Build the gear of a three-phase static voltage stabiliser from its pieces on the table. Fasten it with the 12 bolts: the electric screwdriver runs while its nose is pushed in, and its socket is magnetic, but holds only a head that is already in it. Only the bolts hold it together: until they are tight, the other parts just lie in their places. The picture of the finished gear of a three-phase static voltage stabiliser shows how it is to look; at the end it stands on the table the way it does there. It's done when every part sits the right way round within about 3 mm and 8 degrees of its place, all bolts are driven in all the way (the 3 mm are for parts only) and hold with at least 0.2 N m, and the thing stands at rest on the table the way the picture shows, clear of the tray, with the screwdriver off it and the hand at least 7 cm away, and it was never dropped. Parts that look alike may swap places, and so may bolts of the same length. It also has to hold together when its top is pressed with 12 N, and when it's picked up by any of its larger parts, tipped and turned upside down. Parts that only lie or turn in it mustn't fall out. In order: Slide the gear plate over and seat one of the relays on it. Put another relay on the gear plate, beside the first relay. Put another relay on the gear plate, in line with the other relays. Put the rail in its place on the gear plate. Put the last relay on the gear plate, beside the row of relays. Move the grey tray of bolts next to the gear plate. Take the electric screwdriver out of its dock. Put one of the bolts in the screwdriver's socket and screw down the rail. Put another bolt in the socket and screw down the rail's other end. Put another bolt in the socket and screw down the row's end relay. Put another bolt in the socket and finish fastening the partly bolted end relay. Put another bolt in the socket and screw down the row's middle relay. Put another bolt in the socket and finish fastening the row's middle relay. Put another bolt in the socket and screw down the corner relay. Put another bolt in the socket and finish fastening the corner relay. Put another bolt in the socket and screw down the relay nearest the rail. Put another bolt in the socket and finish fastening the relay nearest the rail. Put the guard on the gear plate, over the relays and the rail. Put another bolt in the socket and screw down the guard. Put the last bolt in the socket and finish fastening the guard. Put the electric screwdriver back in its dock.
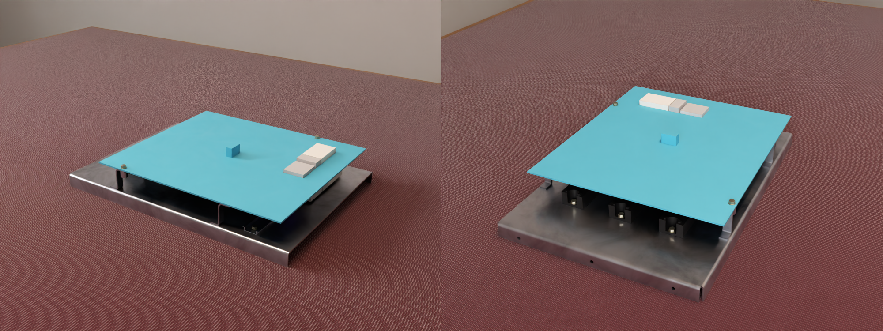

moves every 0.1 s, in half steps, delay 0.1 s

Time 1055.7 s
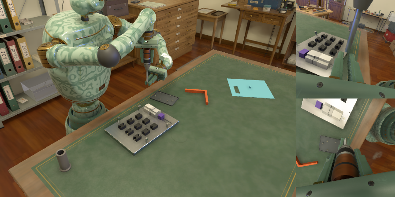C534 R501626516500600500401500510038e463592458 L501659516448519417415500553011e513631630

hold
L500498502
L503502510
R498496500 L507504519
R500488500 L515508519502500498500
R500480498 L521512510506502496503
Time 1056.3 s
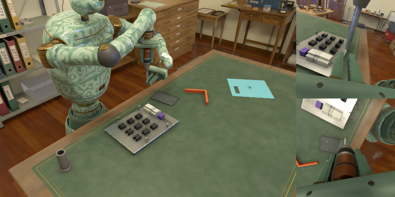C534 R501626516500600500401500510038e463591458 L502660519448519417415500553011e512630632

R495478486500496500500 L520512474513502491500
R491482467500492500500 L513512435519502487494
R483500438500486500500e476508450 L507514412523502486500
R478518420500480500500 L508514404523502484500
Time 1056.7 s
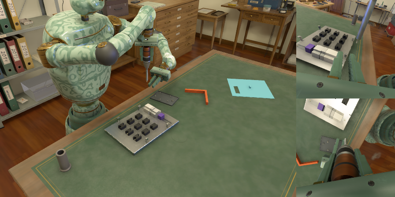C534 R500622511500600500400500506038e460590452 L506663510448532420416500554006e518627619

R475526414500476500500 L510514404524502482500
R475524414500476500500 L512516407524502482500e527454386
R473522412500476500500 L511516409526504482500
R471522407498476500500 L512514407526504482500
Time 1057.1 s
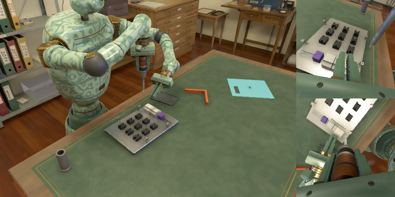C534 R494629491501600500401501488038e448594436 L508667489451551429418500557006e524619593

R469524409498476500500 L508512404526502482500
R471526413500476500500 L506514406523502484500
R471526417500476500500 L505520416521502486500
R471526417500478502500 L504528430517502487500
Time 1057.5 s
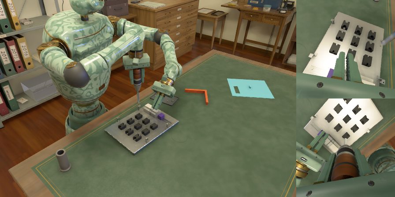C534 R488635471501600500405501469038e433597423 L509670468456569442420499559006e518613565

R473526418498478502500 L496536454509500493500
R478528426498480500500 L490544475502500496500
R486536451500488500500 L491536487
R492544475500494500500 L493522493
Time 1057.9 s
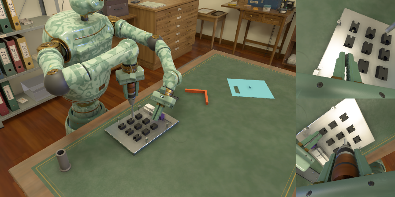C534 R483642454500600500411500455038e421600417 L508679459459574447420499560006e511618554

R495536492 L496510498
R496522500
R496508502 L498498502
hold
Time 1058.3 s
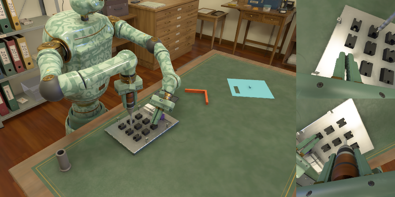C534 R482650452500600500412500453038e419603416 L508681458459574446420500560006e511618554

hold
hold
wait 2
L500502500
L500506500
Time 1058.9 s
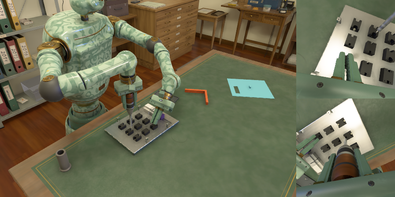C534 R481650452500600500412500453038e419603416 L508681458459574446420500560006e511619554

L498508502
L498508502
L498508502
L498506500
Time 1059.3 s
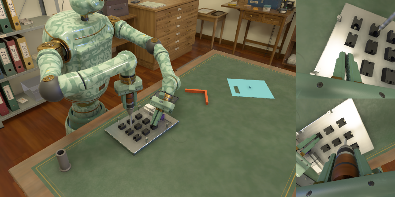C534 R481650452500600500412500453038e419603416 L508683458459574446420500560006e510620554

L498508500
R500498500
hold
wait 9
R500502500
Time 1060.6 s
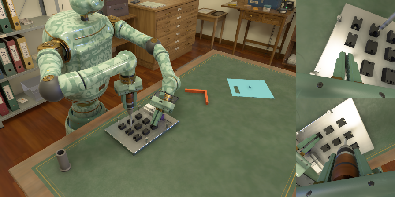C534 R481650452500600500412500453038e419603416 L508683458459574446420500560006e510620554

R500508498
R500510498
R500508500
R500508500
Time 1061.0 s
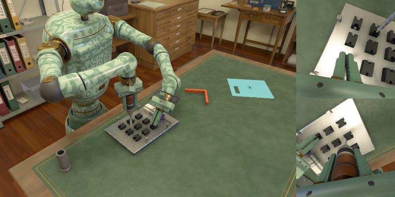C534 R482652452500600500412500453038e419605416 L508683458459574446420500560006e510620554

R500508500
R500508500
R500506500
R498506502
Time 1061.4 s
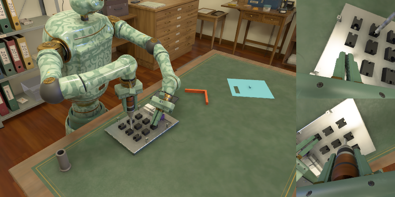C534 R482654452501600500412500453038e419606416 L508683458459574446420500560006e510620554

R498504502
R500504500
R500504498
R500508498
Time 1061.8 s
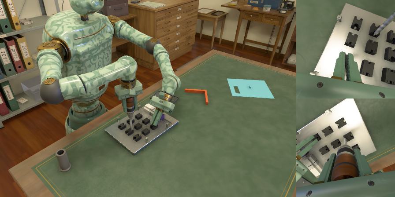C534 R482655452500600500412500453038e419606416 L508683458459574446420500560006e510620554

R500496500 L500500500500500500500
R500494500
hold
hold
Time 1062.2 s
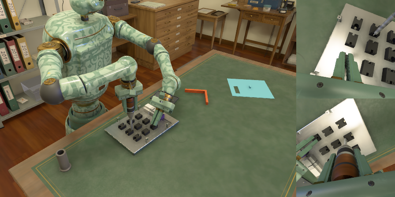C534 R482655452500600500412500453038e419606416 L508683458459574446420500560006e510620554

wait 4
R500496500
hold
R500500500
hold
R500498502
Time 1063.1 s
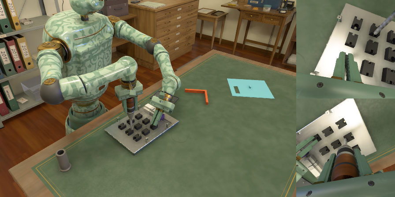C534 R482656452500600500412500453038e419606416 L508683458459574446420500560006e510620554

R500496504
R498496502
R496496500
hold
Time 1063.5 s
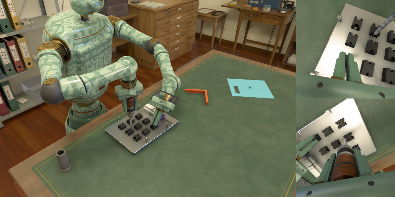C534 R482656452500600500412500453038e419606416 L508683458459574446420500560006e510620554

R498498500
R500498500
R502498500
hold
hold
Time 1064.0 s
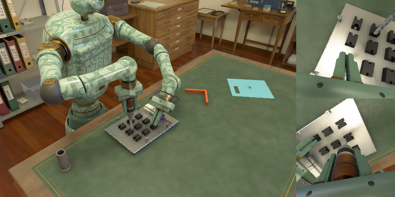C534 R482656452500600500412500453038e419606416 L508683458459574446420500560006e510620554

R500498502
R500502504
R500506504
R500506502
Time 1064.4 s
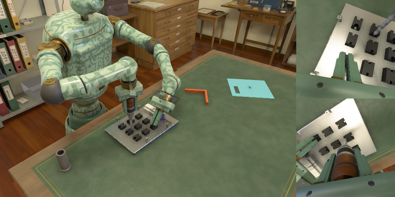C534 R482657452500600499412500453038e420607416 L508683458459574446420500560006e510620554

R500504500
R500504500
hold
R500496502
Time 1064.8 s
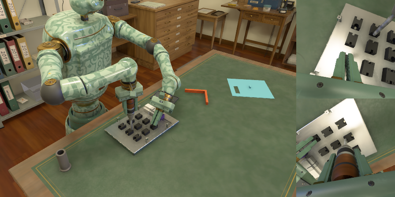C534 R482657452500600499412500453038e420607416 L508683458459574446420500560006e510620554

hold
hold
hold
hold
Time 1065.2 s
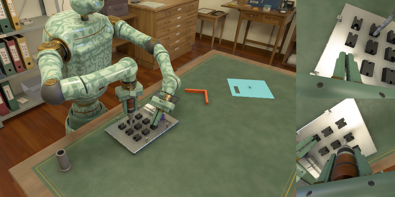C534 R482657452500600499412500453038e420607416 L508683458459574446420500560006e510620554

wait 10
R500500502
R500504502
hold
R500504500
R500504500
R500506502
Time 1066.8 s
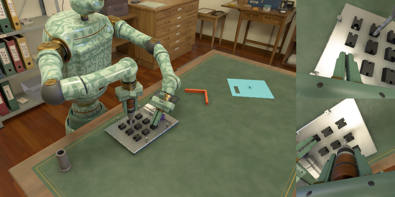C534 R482657452500600499412500453038e420607416 L508683458459574446420500560006e510620554

hold
hold
R500504502
R500506502
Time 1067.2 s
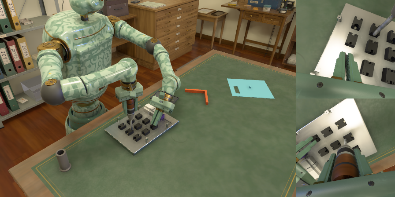C534 R482658452500600499412499453038e420607416 L508683458459574446420500560006e510620554

hold
hold
hold
R500506502
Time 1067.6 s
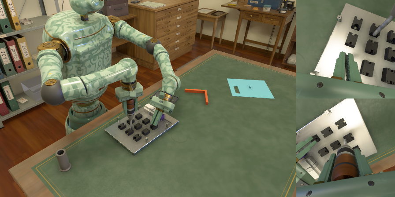C534 R482658452500600499412499453038e420607416 L508683458459574446420500560006e510620554

hold
hold
hold
hold
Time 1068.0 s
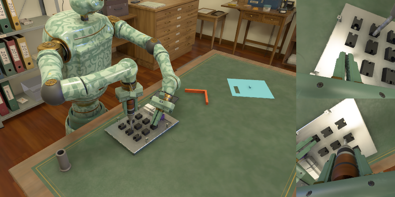C534 R482658452500600499412499453038e420607416 L508683458459574446420500560006e510620554

hold
hold
hold
hold
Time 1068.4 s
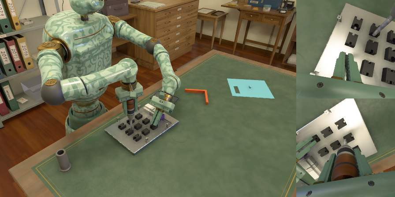C534 R482658452500600499412499453038e420608416 L508683458459574446420500560006e510620554

L500502500
R500506502 L500504500
L500508500
hold
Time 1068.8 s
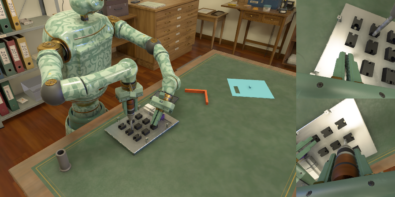C534 R482658452500600499412499453038e420608416 L508683458459573446420500560006e510620554

R500506500
R500508500 L500510500
hold
hold
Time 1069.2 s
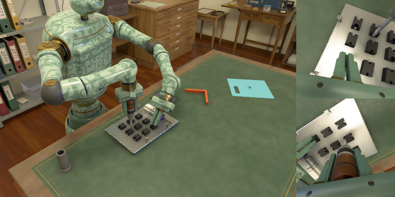C534 R482659452500600499412500453038e420608416 L508683458459573446420500560006e510620554

hold
R500506502
hold
R500508502 L500508500
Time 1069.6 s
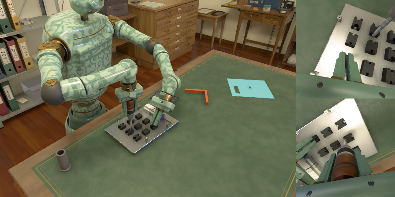C534 R482659452500600499412500452038e420608416 L508683458459573446420500560006e510620554

hold
L500510500
hold
hold
hold
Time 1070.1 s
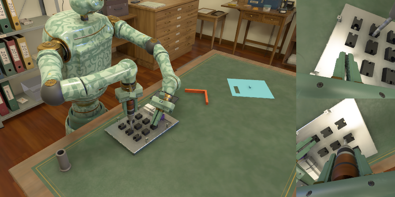C534 R482659452500600499412500453038e420608416 L508683458459573446420500560006e510621554

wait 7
Le496526506
hold
hold
hold
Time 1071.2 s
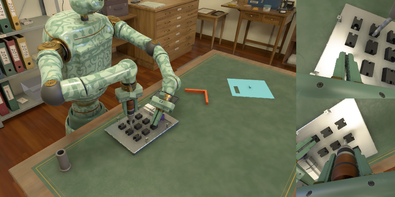C534 R482659452500600499412500453038e420608416 L508683458459573446420500560006e510623555

R500500500
R502492500
R502476500
R502458500
R500446500
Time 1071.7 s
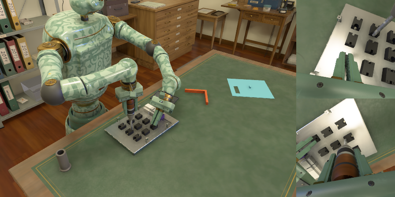C534 R482655452501600499412500453038e420605416 L508683458459573446420500560006e510623555

R500448500
R502458500 L502502504
R502474500 L503492508
R500486502 L509472517502498500500
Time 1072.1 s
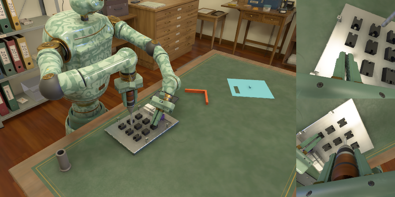C534 R482646452500600500412500453038e420601416 L508683459459573446420500560006e511623556

L512454525504494502500
R498496502 L514458531511482511500
L515472535520468520500
L515484539526456524500
